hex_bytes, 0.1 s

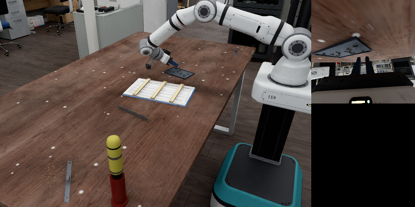R 112 566 1413, 73 57 38, -44 -2 90, 13. Base. Camera 603, 0 51 86, 100 0 0

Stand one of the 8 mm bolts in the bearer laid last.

80B7FC809800800800E17800800800
